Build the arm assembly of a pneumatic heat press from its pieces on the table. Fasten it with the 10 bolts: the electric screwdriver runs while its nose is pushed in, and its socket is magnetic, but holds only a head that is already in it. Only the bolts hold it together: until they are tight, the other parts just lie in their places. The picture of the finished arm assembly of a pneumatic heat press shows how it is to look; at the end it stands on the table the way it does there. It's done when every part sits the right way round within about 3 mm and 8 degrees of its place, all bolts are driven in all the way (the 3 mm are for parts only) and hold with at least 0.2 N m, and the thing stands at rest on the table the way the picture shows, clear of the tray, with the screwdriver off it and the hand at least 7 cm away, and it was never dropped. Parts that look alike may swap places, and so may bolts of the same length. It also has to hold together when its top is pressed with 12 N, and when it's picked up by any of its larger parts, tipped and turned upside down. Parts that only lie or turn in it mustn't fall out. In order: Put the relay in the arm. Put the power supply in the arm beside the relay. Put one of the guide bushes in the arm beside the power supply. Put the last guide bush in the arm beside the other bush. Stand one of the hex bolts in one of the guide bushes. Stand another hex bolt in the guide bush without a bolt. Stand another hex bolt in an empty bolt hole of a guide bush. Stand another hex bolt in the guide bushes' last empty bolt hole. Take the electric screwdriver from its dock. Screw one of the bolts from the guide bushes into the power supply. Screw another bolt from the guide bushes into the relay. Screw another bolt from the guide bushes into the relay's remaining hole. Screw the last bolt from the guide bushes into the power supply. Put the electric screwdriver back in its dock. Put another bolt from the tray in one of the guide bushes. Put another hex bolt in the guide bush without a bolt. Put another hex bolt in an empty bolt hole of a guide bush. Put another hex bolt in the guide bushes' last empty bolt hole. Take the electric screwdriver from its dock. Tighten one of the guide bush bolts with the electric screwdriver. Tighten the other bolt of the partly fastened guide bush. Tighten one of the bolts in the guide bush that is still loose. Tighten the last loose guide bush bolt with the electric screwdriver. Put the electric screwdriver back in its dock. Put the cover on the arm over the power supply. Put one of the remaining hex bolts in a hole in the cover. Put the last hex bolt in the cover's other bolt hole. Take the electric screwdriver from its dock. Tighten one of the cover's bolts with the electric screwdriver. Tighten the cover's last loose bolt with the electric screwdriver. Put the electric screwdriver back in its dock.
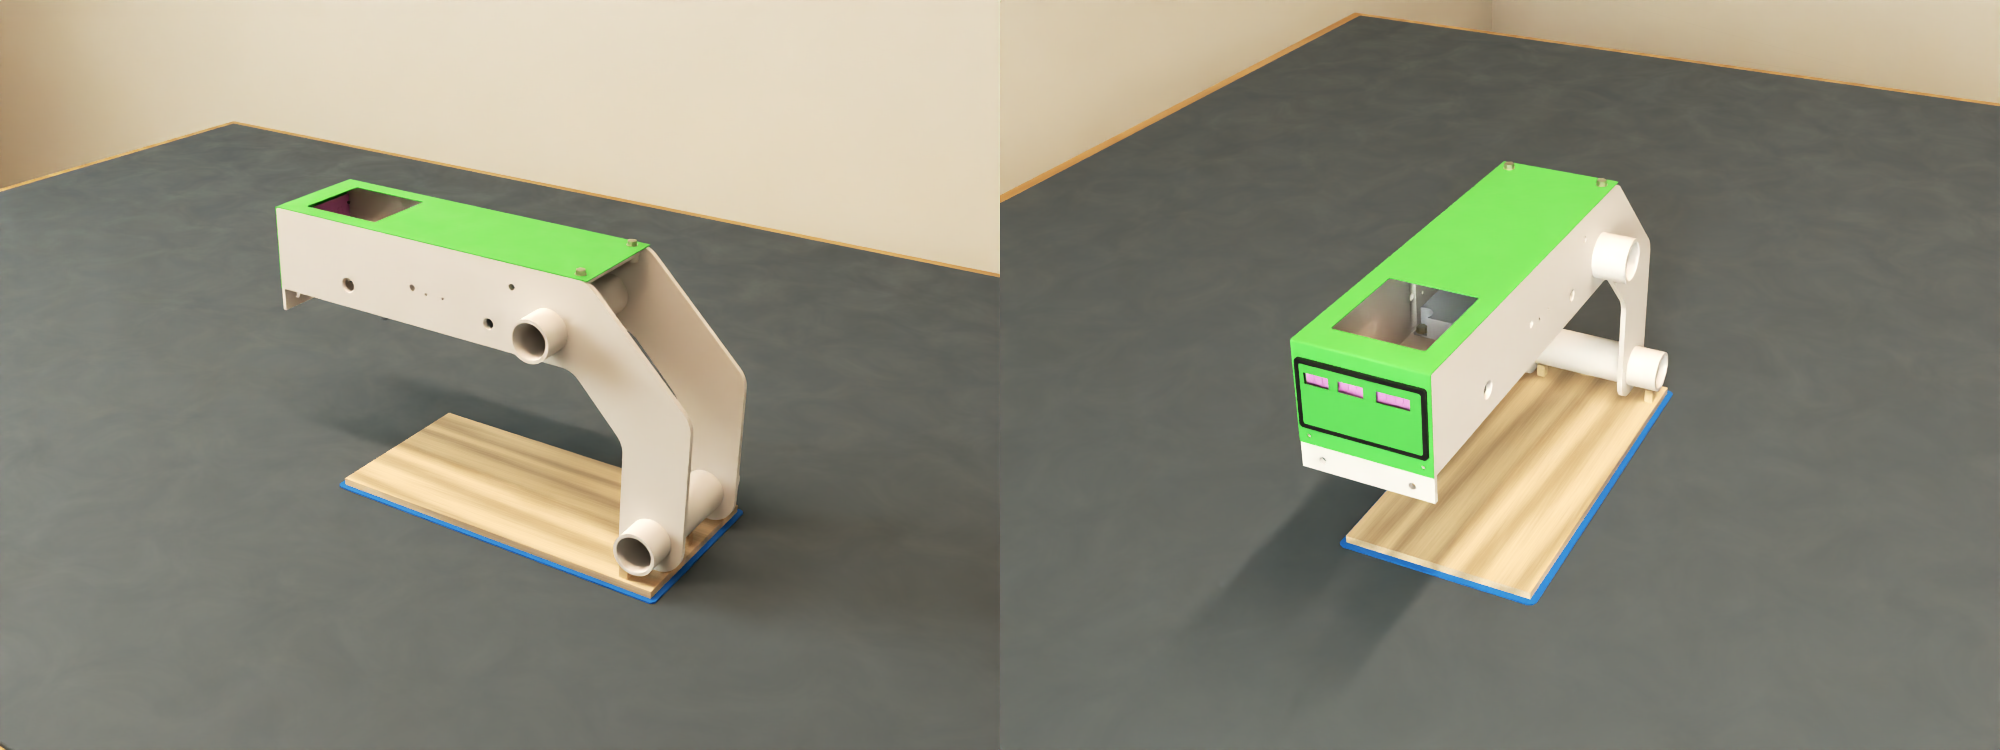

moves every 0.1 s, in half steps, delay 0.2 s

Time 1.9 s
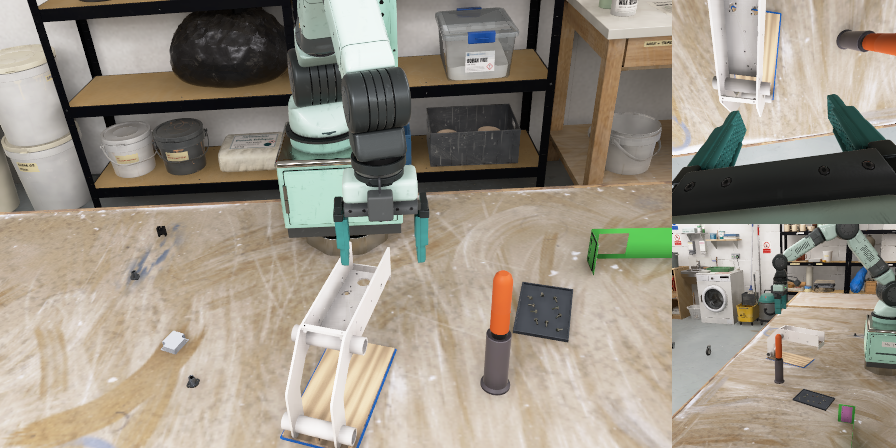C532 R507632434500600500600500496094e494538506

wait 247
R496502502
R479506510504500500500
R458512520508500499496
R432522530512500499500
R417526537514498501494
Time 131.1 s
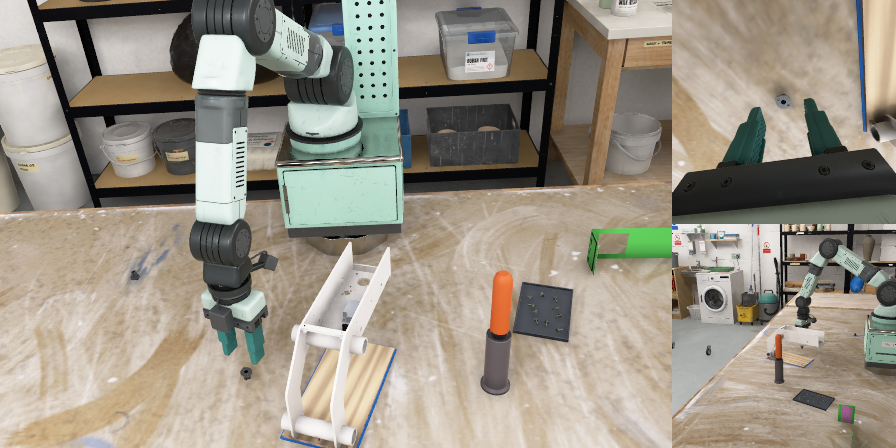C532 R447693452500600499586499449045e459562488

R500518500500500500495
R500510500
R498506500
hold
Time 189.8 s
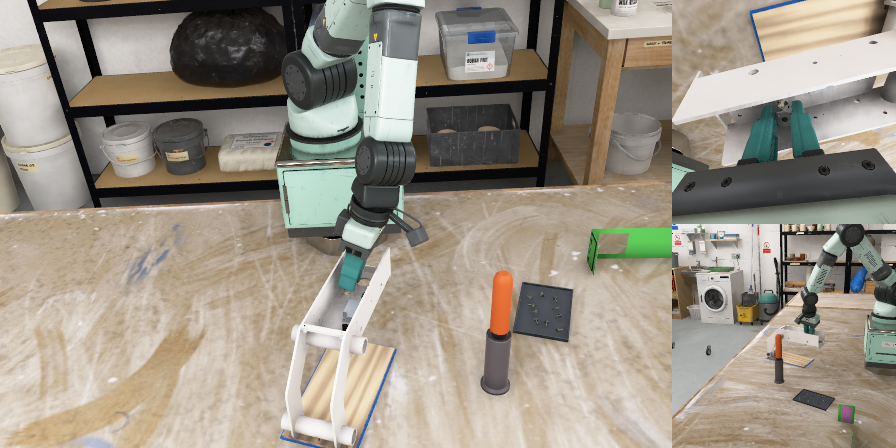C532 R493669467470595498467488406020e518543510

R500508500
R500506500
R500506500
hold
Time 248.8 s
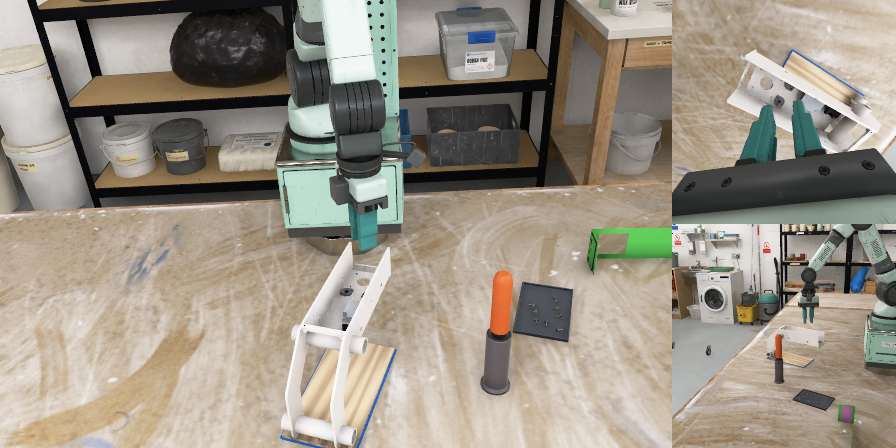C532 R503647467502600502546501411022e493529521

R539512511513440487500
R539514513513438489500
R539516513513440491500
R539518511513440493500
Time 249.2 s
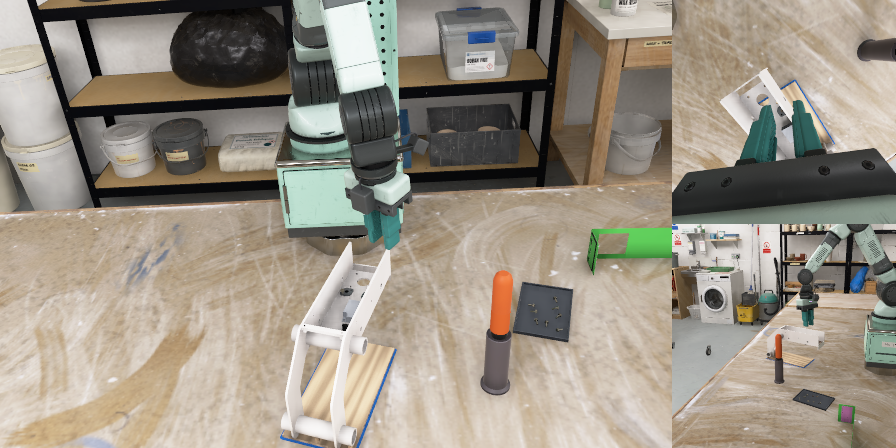C532 R511650469508599513581501441022e491532515

R541520510515438493500
R539522513516438495500
R539524511516438497500
R539524511516440501500
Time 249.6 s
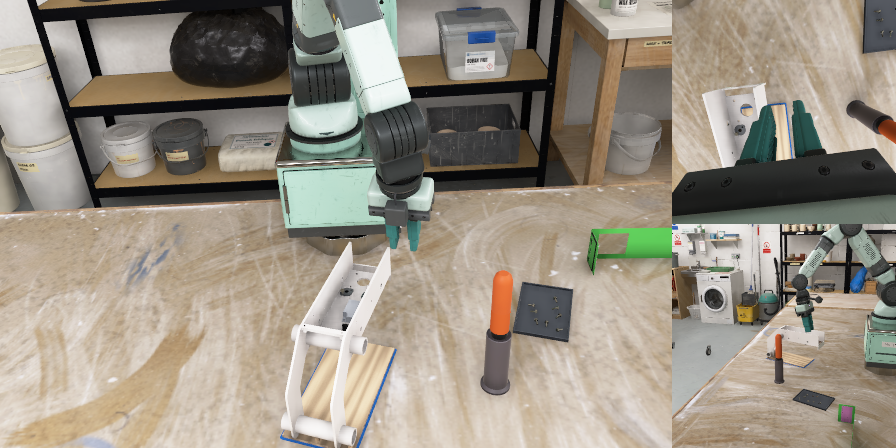C532 R519654471503596526599501483022e493538507

R539526511516440503500
R537526509516440503500
R537526509516440505500
R537528509515438507500
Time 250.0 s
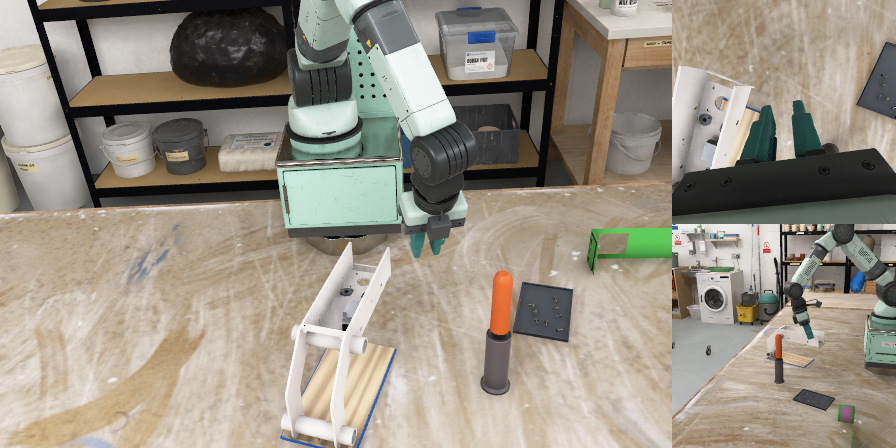C532 R528659473488593536596501528022e500547498

R537528507513438509500
R537528505513440511500
R536528503511440511500
R536530503509438511500e560548493
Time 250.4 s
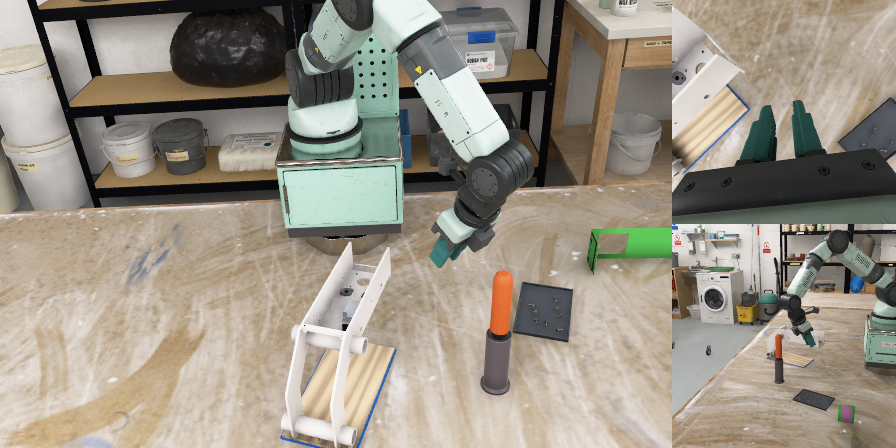C532 R536665475466587535574501568022e513557493

R536530501507438513500
R538528501507440515500
R540528501505440516500
R540528499503438516504
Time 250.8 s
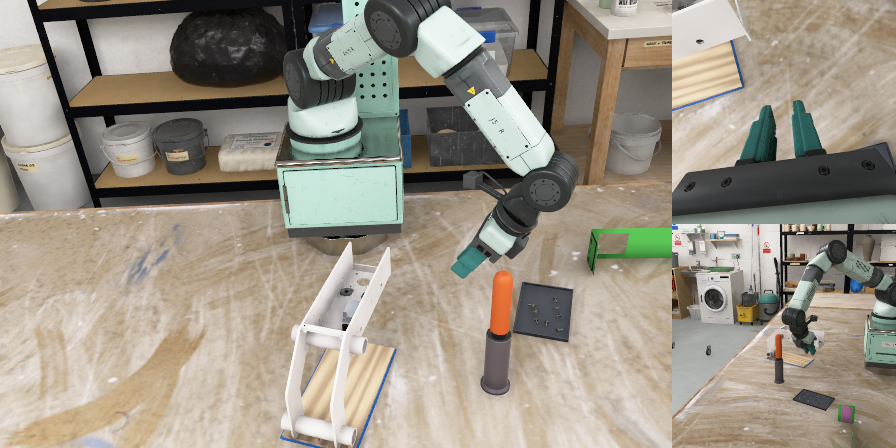C532 R544671475445581520536501593022e526567493

R540528499501438516500
R542526498499438516500
R544526496497440516500
R546526496495438516497
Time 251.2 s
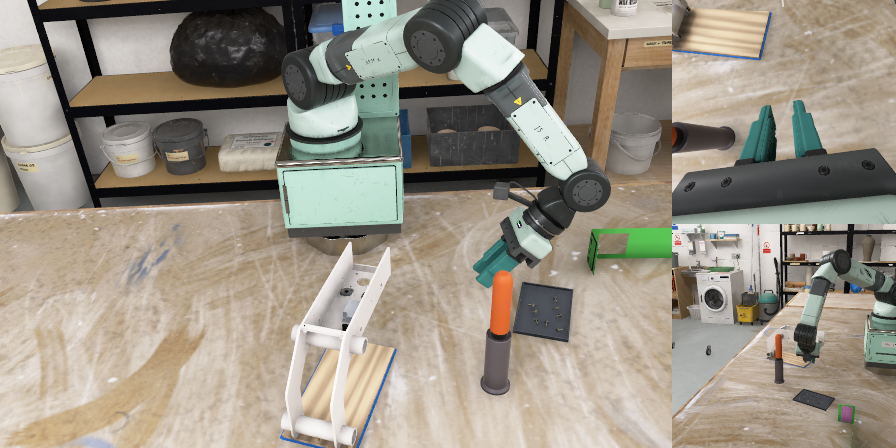C532 R552677475432573493491501600026e540575499

R544524494493440515500
R546524496493438513500
R548524496491438513500
R548522494489440513500
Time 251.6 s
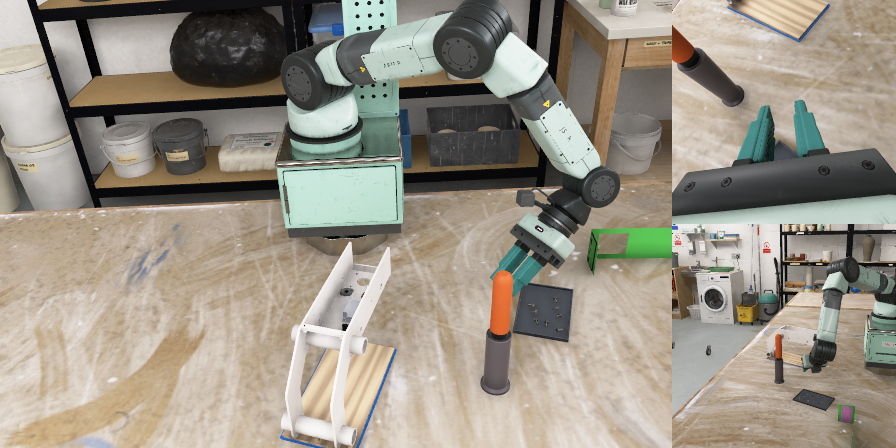C532 R562682474435564459447501585023e552580508

R550522496489438511500e534516539
R550520498487438509500
R552520499487438507500
R550522500487442507500
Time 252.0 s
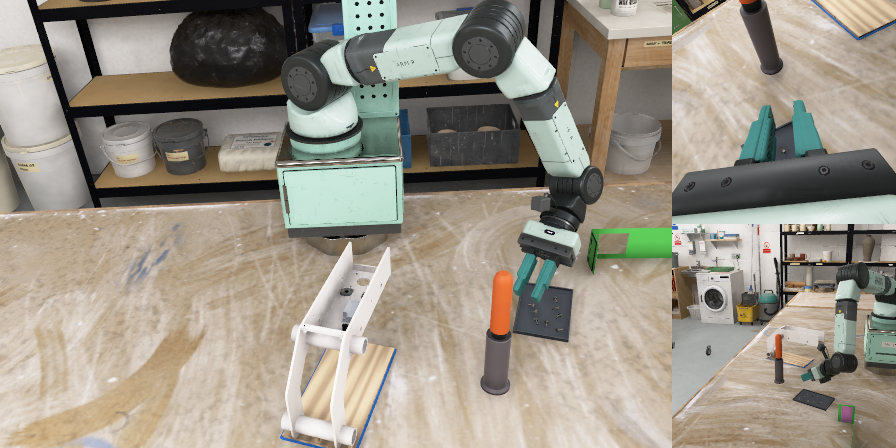C532 R573687473456554429415501553023e559584517

R534530499490460505500
R520540500494476503500
R508532499498490500500
R502520500
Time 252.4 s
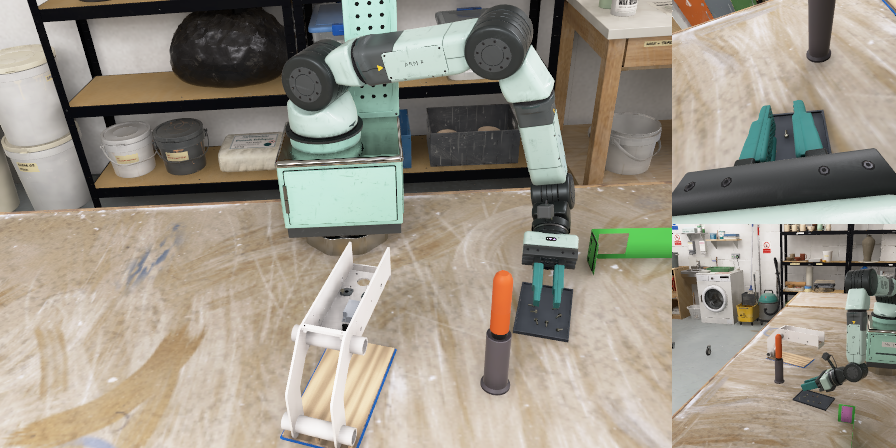C532 R581694473479547414403500524023e564590523

R500510500
R500506500
hold
hold
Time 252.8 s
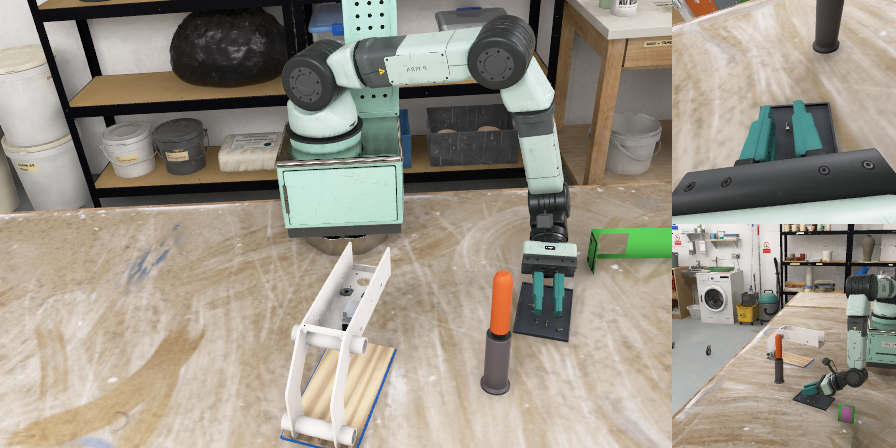C532 R581697473480547414403500523023e565592524

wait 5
R500502500500500500487
R500506498
R500510496
R500510498
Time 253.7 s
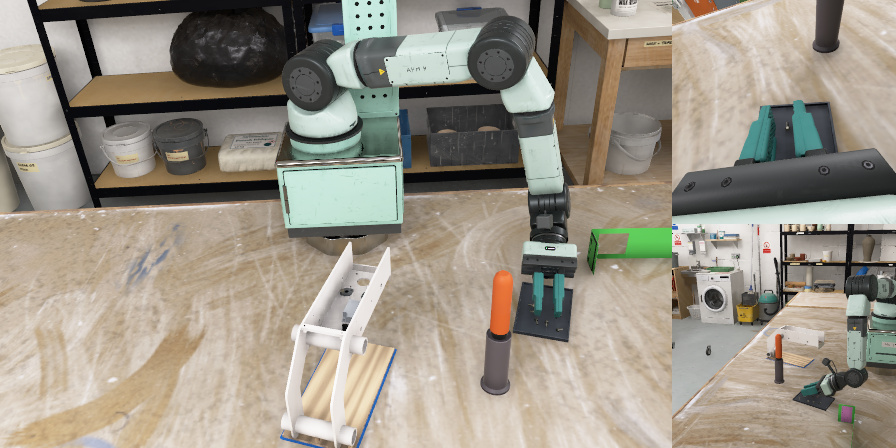C532 R581697473480547414403500523011e565593523

R500510500
R502510500
R500510500
R500508500
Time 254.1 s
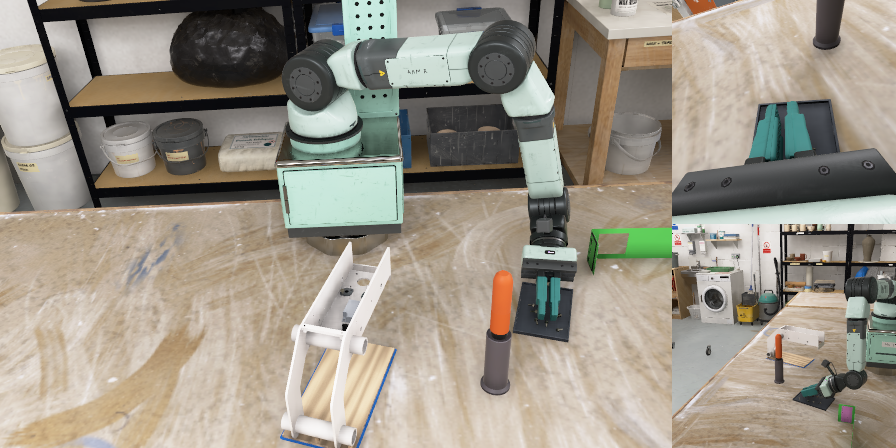C532 R581699472480547414403500523010e566595523

R500506500
R500504500
R500504500
R502504500
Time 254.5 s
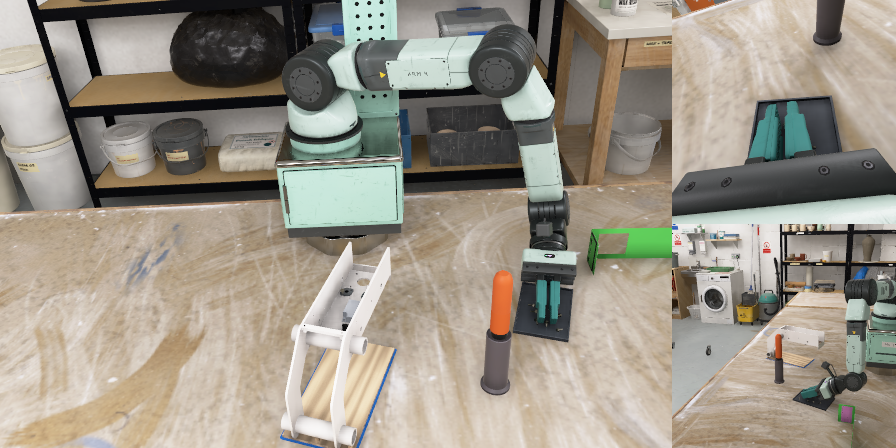C532 R581701472480547414403500523010e566596523

R500506502500502500500
R498500500500500500500
hold
R500500500
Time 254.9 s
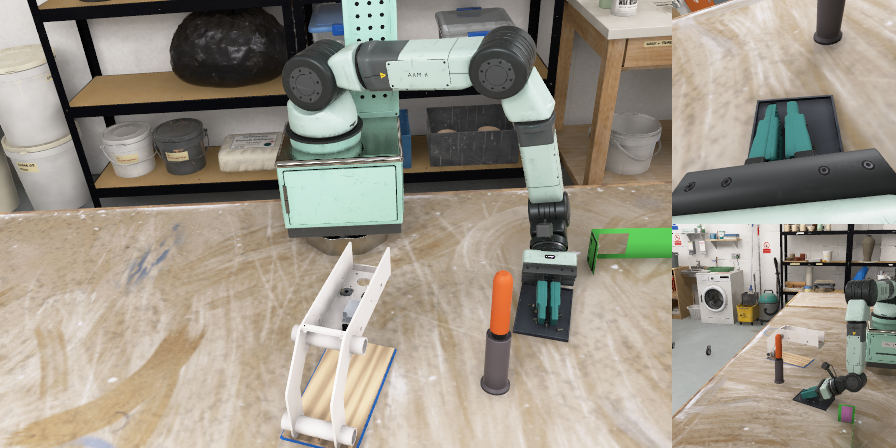C532 R581701472479547414403500523010e566597524

hold
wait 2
R500500500500502500490
hold
hold
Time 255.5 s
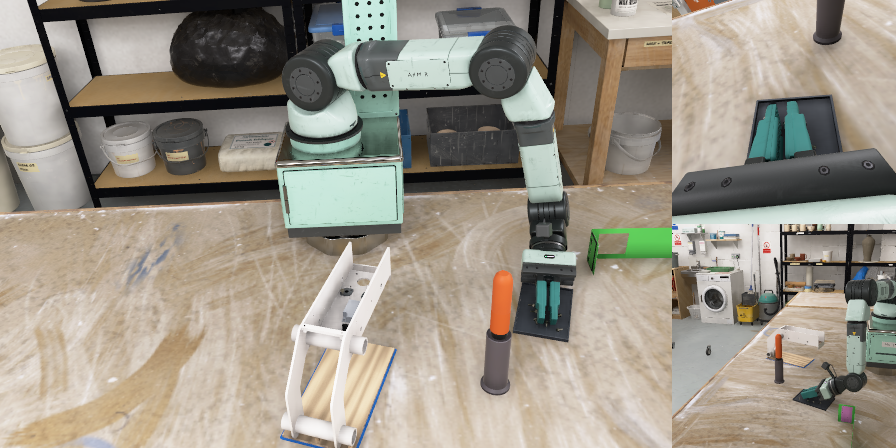C532 R581701472480547414403500523010e566597523

hold
hold
hold
R500498500
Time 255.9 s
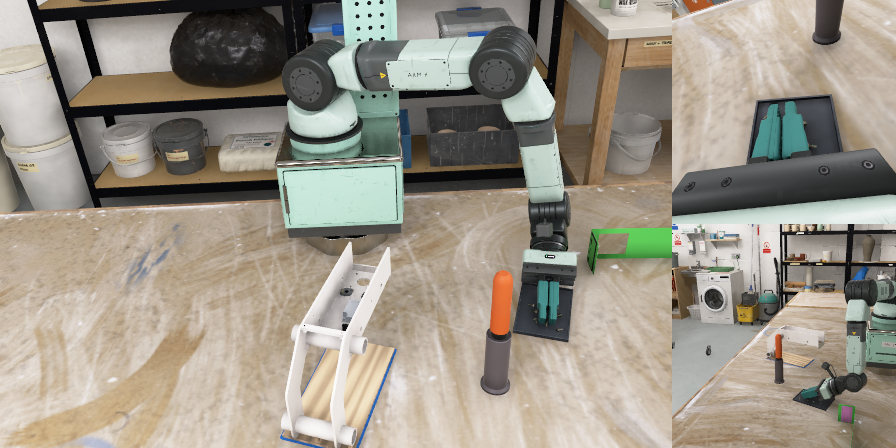C532 R581701472479547414403500524006e566597523

R500488500
R500480500
R500476500
R500480500
R500488500
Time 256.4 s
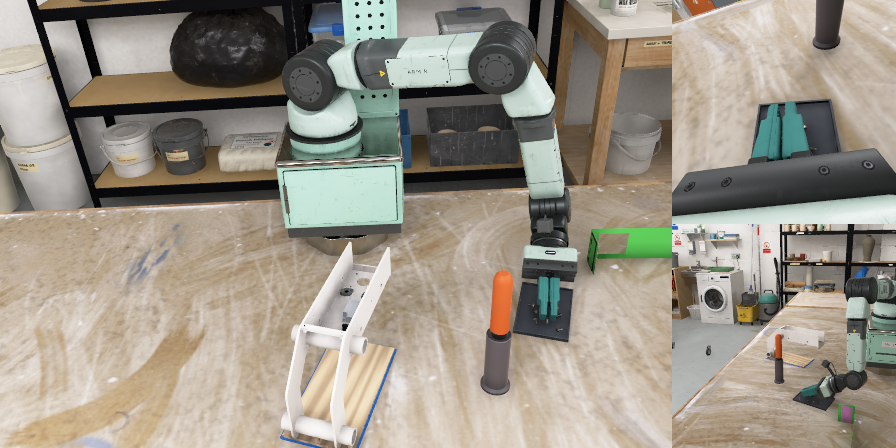C532 R581698472479547414403500524006e565593524

hold
hold
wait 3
R490488501506508497500
R476472500514520495500
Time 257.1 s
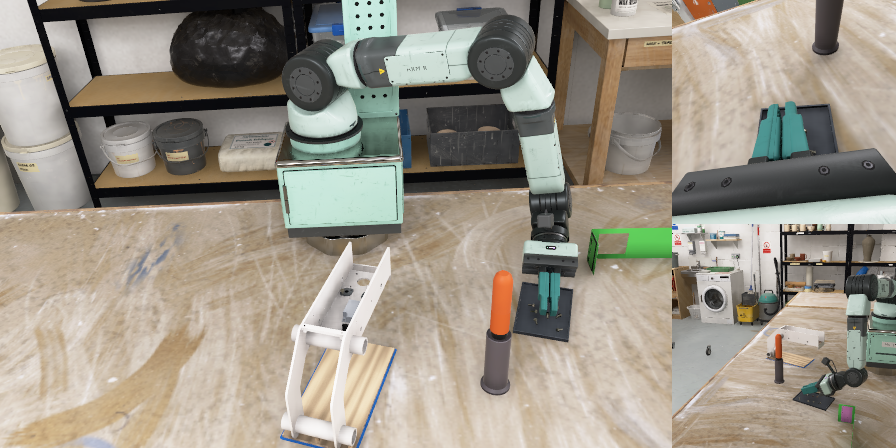C532 R581696472479547414403500524006e565592524

R454454498521534492500
R432444498527544490500
R417442497529546485500
R411442496527546484500
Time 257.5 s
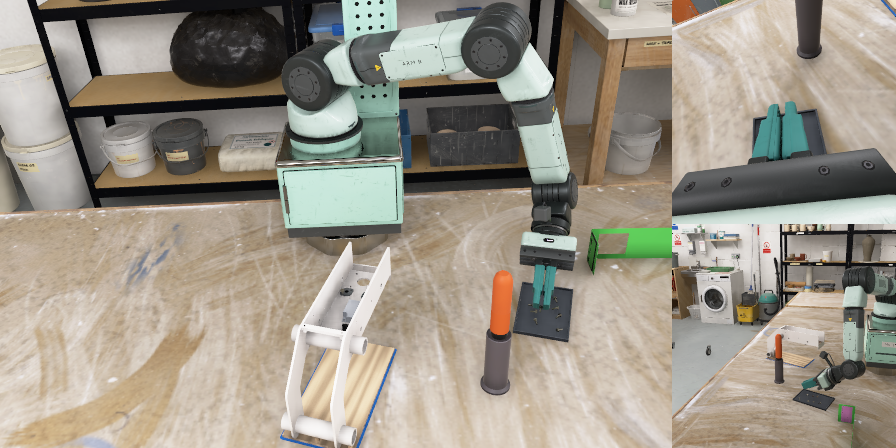C532 R574689472467557425409501540006e557579517

R407446494525546482500
R405448494522546480500
R405450494522546480500
R407450494520544478500
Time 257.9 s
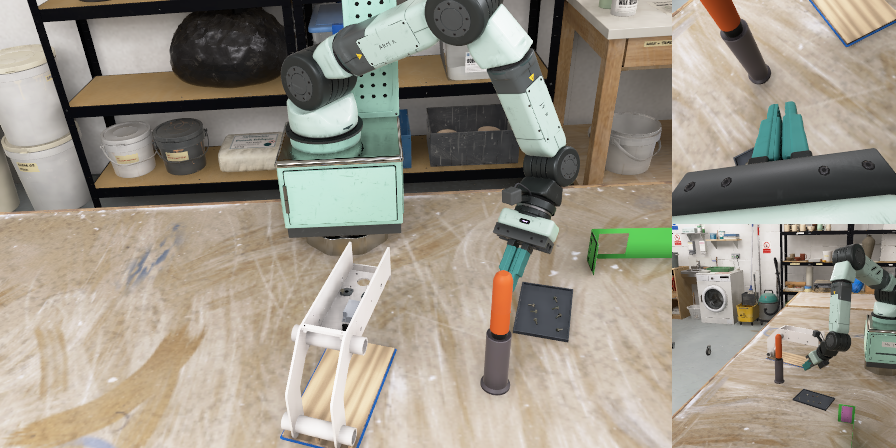C532 R555677471455574450427501568006e539561508

R407452494518544476500
R407456494516544475500
R407456490514546473500
R407458490512546473500
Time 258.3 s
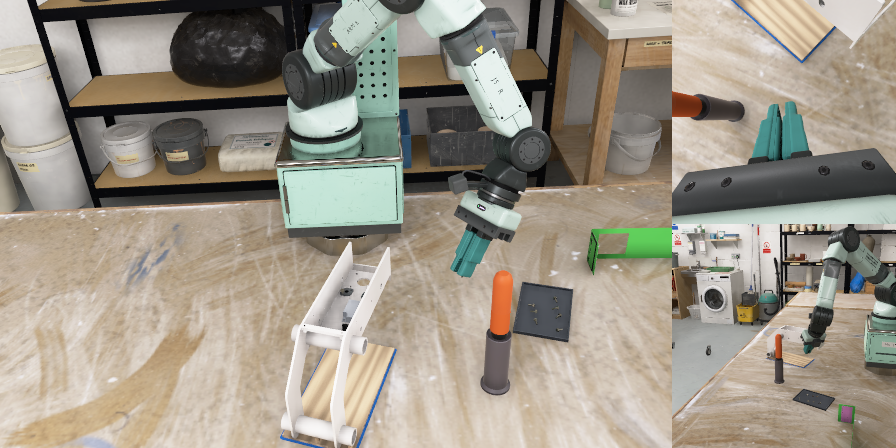C532 R536667470457587476452501588006e516547504

R407458490508546471500
R411462492505546469500
R415468489503548468500
R412472486501552466500
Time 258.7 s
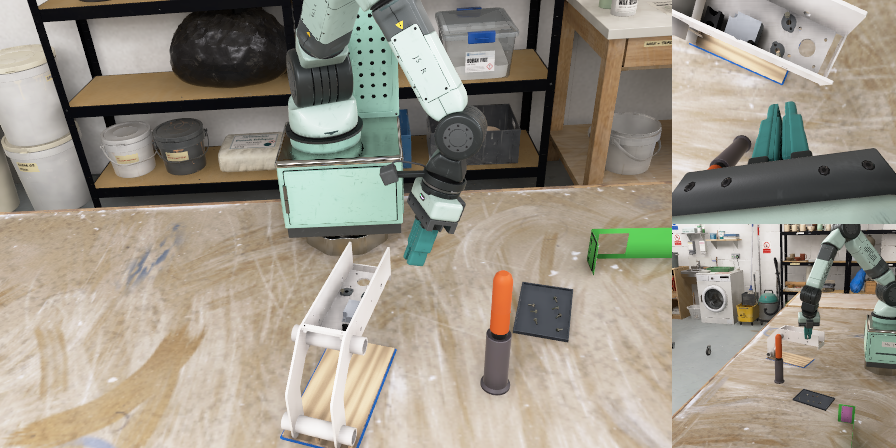C532 R516658468472596494485501599006e494537508

R427486486497550466500
R439506489495548468500
R465532491496536476500
R487554493497520488500
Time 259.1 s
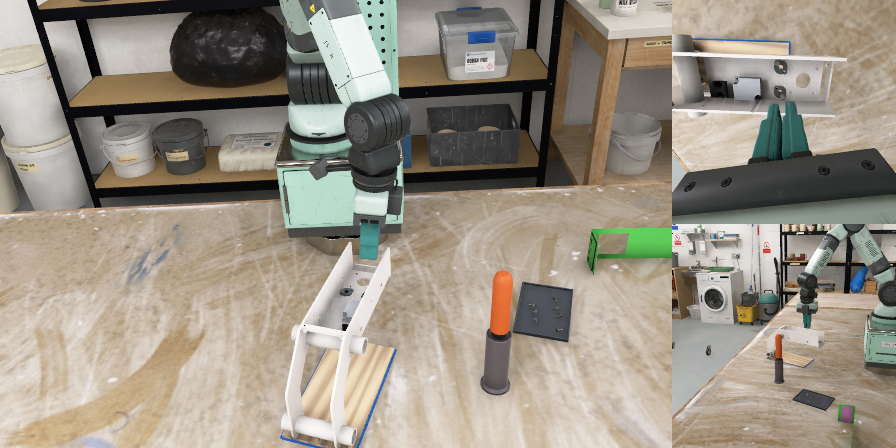C532 R499653465496600500522501598006e476533513

R502560498
R506556499
R504540498
R502524498
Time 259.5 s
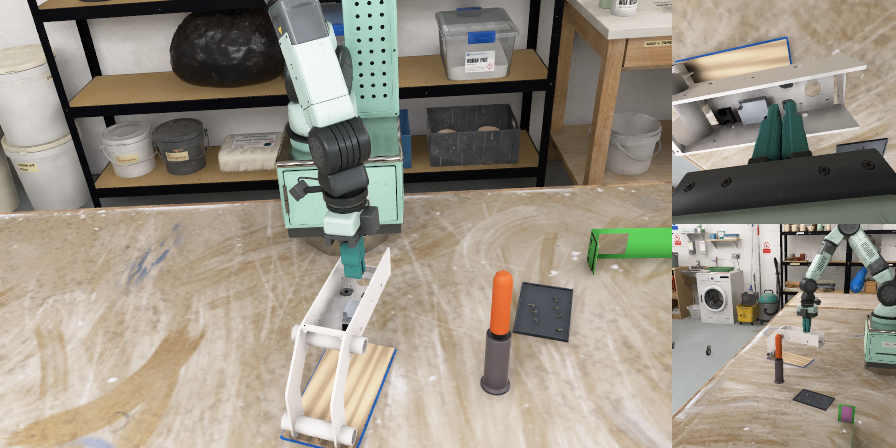C532 R496664464504600499535500594006e475539505

R502512498
R502508500
hold
hold
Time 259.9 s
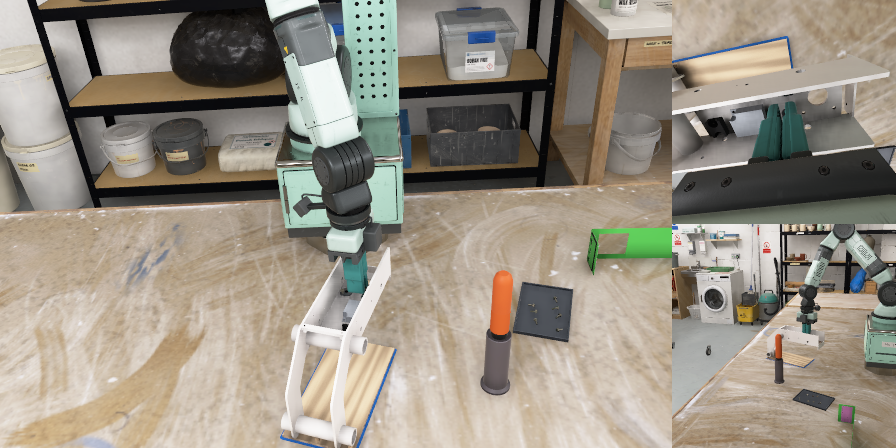C532 R497669464504600498534500594006e476541503

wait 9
R498504500
R498506500
R498506500
R500506500
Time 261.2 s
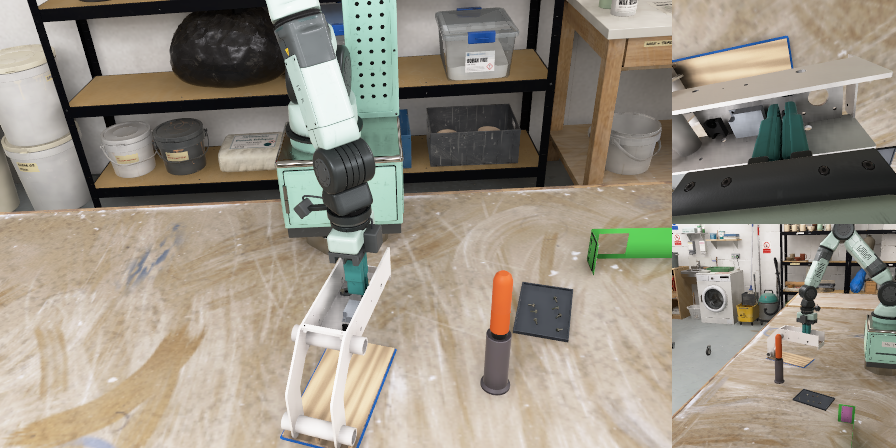C532 R497670464504600498534500594006e476541502

hold
R500504500
hold
R500504500
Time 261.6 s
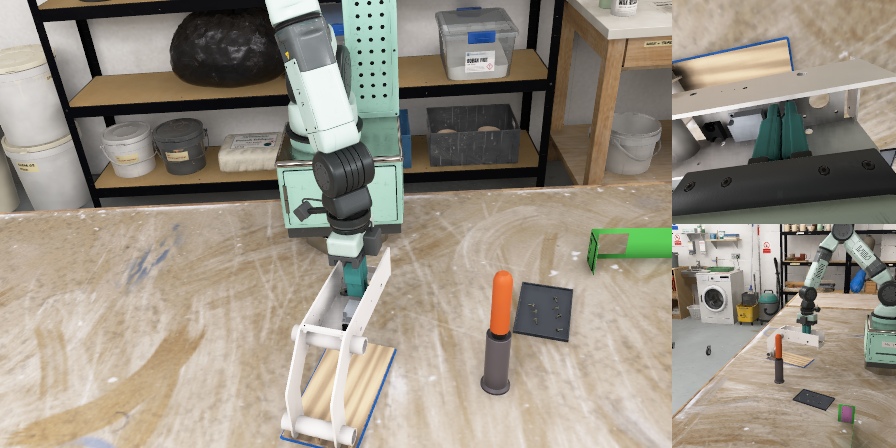C532 R497671464504600498534500594006e476542502

hold
R500504500
R500504500
R500504500
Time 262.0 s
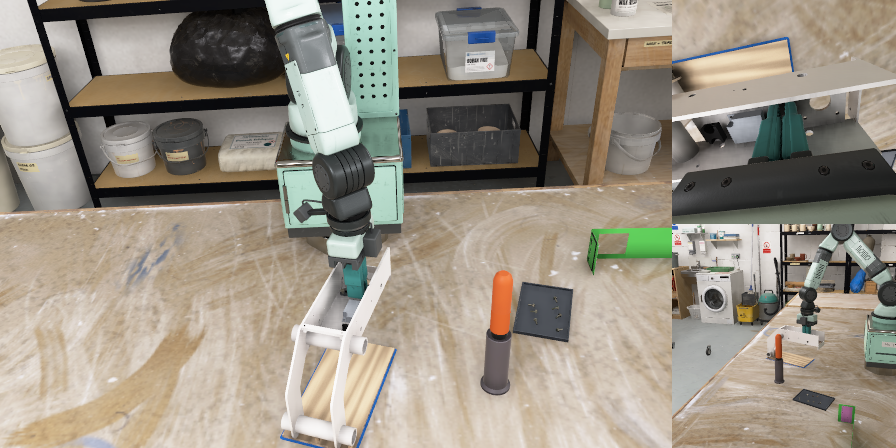C532 R497672464504600498534500594006e476542501

R500504500
hold
R500504500
hold
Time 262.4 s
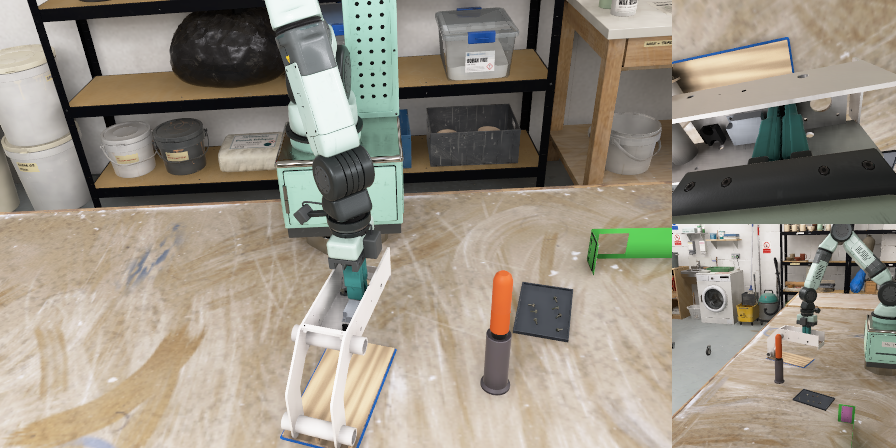C532 R497673464504600498534500594006e476543501

R500500500
hold
hold
hold
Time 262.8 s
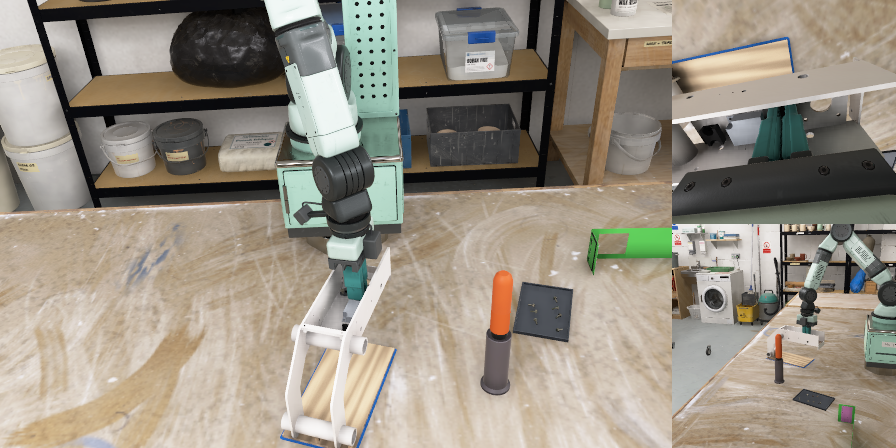C532 R497673464504600498534500594006e476543501

hold
hold
R500500500500500500514
R500500500500500498506
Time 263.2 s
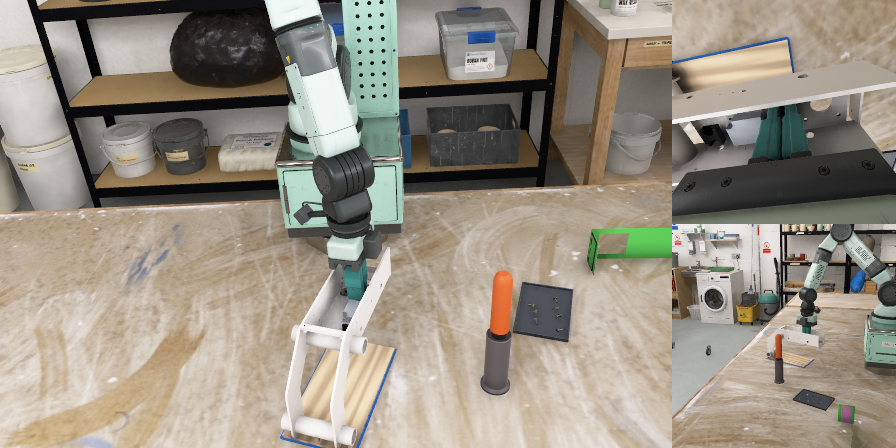C532 R497673464504600498534500594006e476543501

hold
hold
hold
R500492500
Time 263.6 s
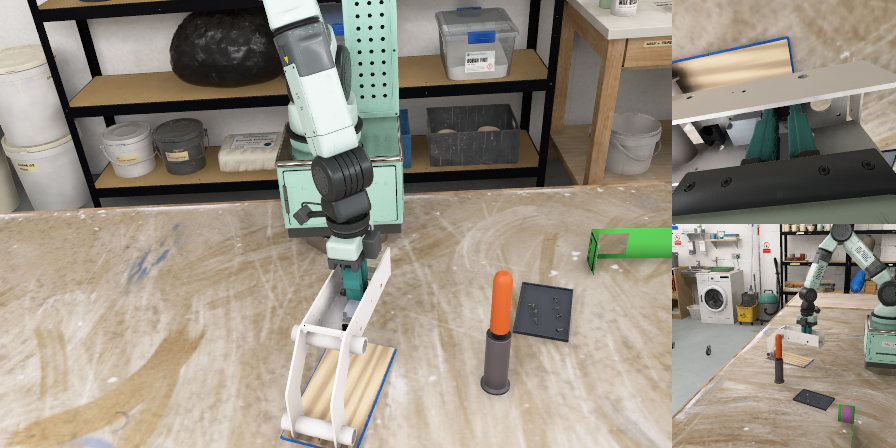C532 R497673464504600498534500594012e476543501

R500482502500500500510
R500474500
R500470500
R500478500
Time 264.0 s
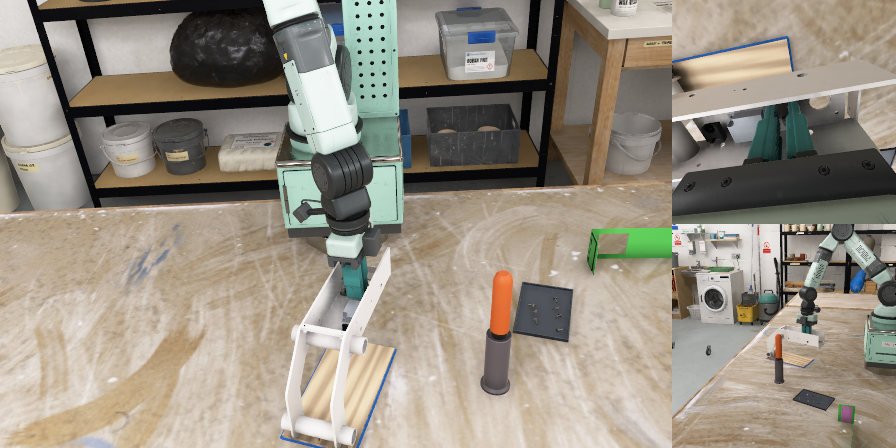C532 R497670464504600498534500594014e475541503

R500490500
hold
hold
hold
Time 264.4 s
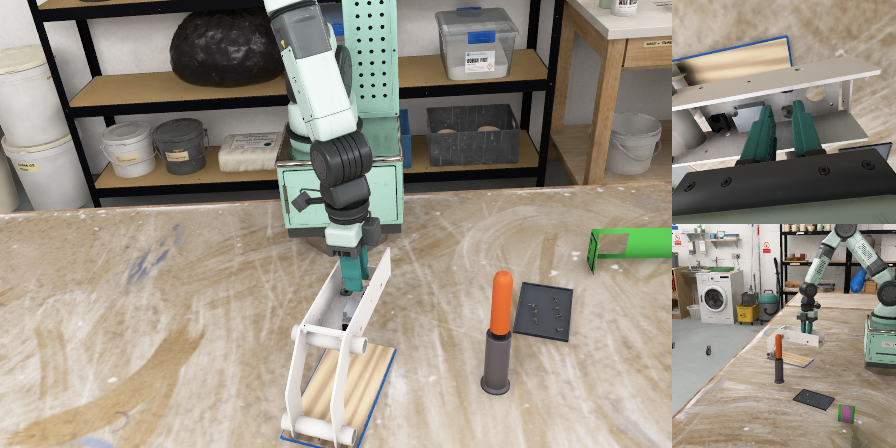C532 R497666464504600498534500594022e474539505

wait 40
R502486500500498502500
R504464502503496506500
R510438503503492508500
R516416505503488512500
R535418509505484514500
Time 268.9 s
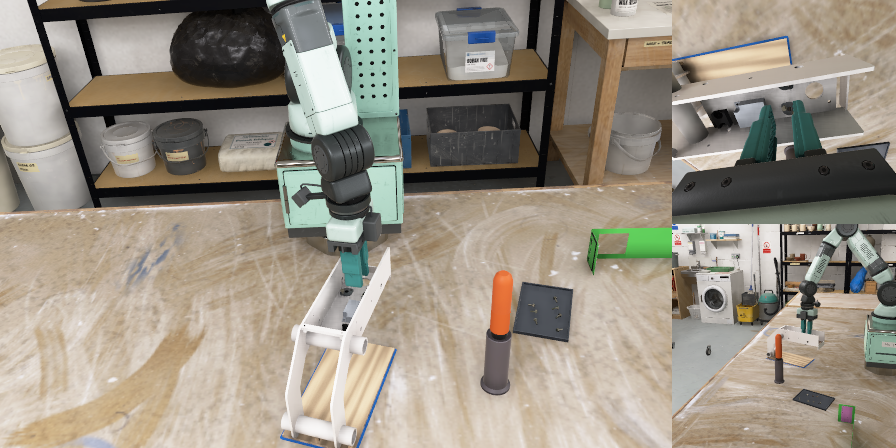C532 R497661464502600499532500595022e476535510

R563432513505478516500
R582466515503474510500
R592500514500474502500
R596526516500476496500
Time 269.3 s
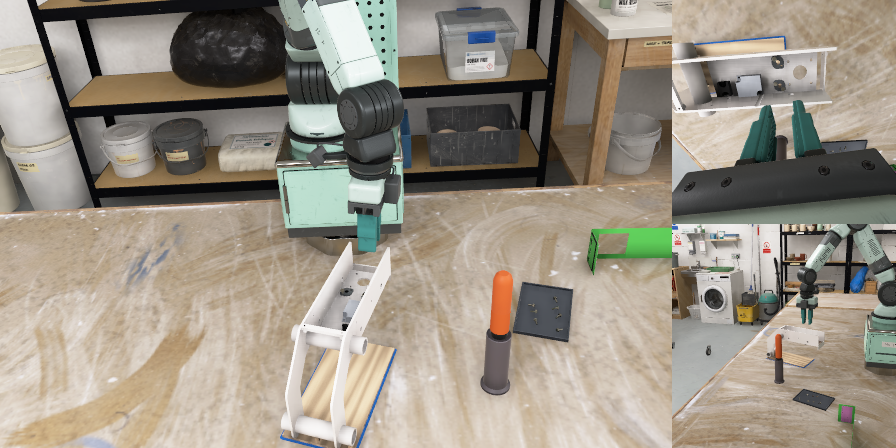C532 R507645466492600501519500598022e484530516

R600540517499476490500
R594550516501478490500
R590556514501478492504
R588558514500480498500
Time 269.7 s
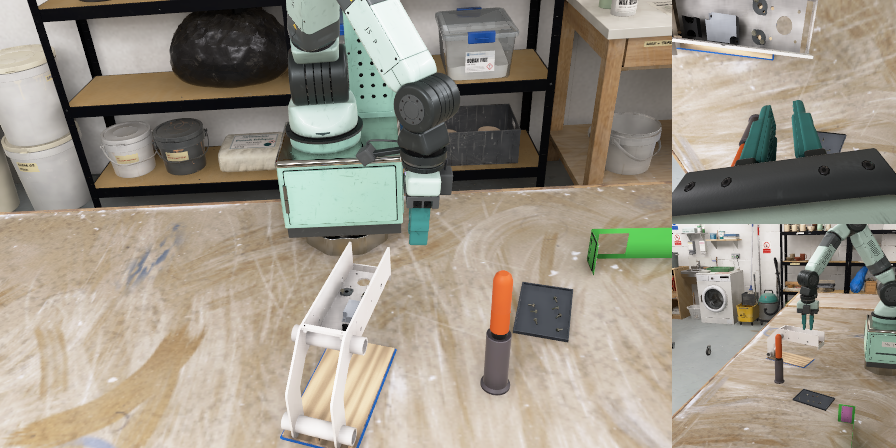C532 R527651470495600500501500600022e491535509

R581558513498482504500
R579560513497482512497
R577560513494480523500
R575560513491480533500
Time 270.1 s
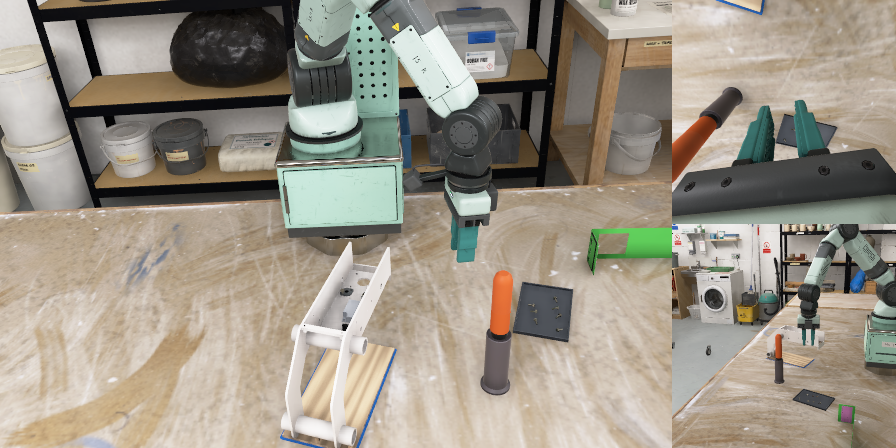C532 R546664473495600500486500599026e506545501

R571558512490482541500
R571556508486482547500
R569552506482482552500
R569548506479480554500
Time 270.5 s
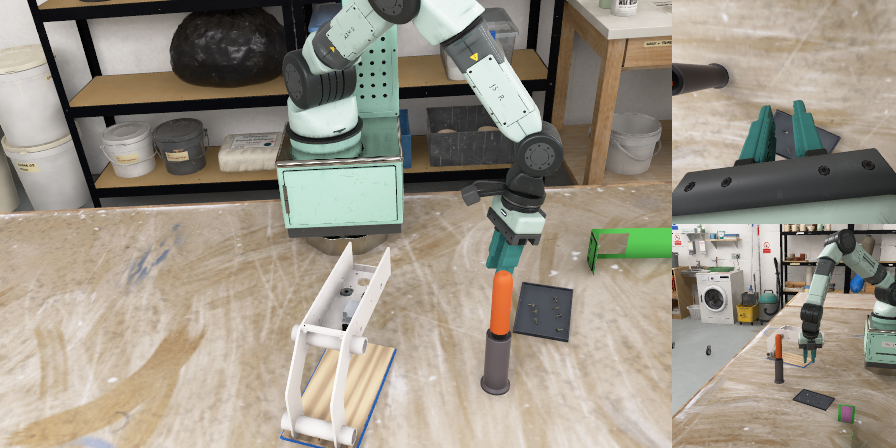C532 R561676475470595492473500596023e534562502

R571544506477480554500
R573538506478480550500
R573536506478480546500
R555534507483484534500
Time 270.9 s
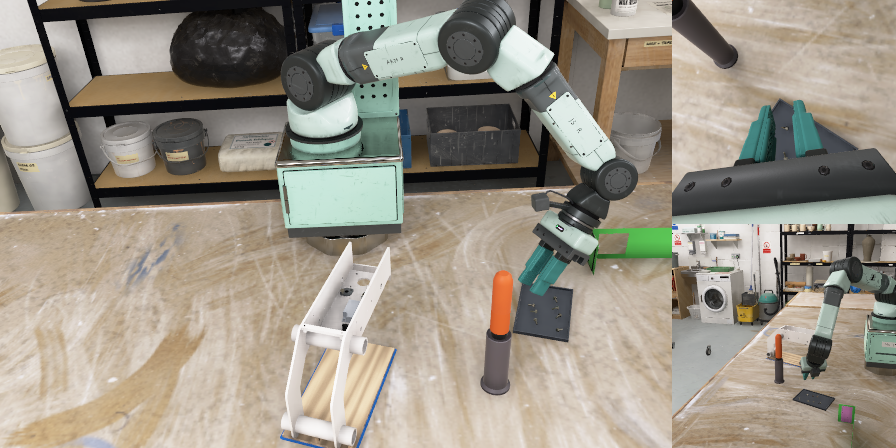C532 R577686476438574472459500591023e560591514

R531538505490490519500
R510534499
R502524498
R502514498500500500500
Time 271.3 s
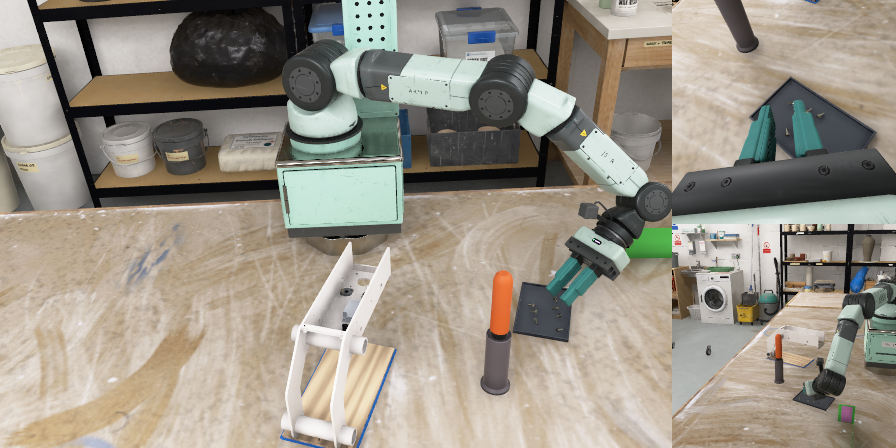C532 R586694478428556459451500587023e567613523

R500508498
hold
R500502500
hold
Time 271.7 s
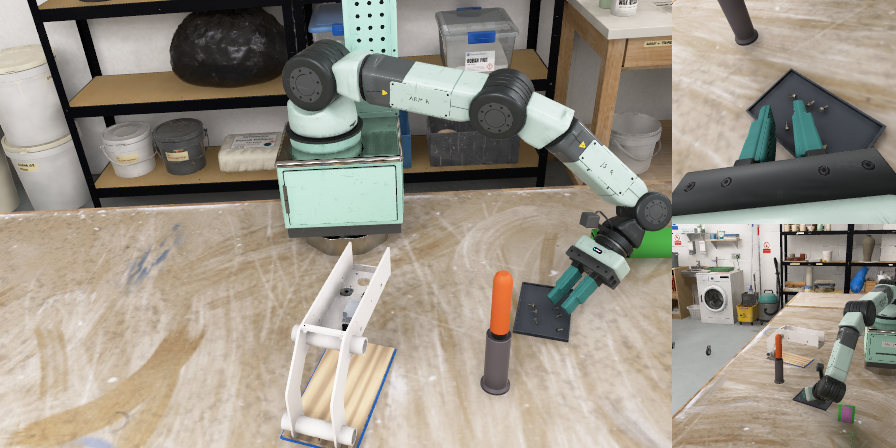C532 R587697478428556459451500587023e567616523

R500500500
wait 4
R500502500500500500487
R500506500
R500510500500502500500
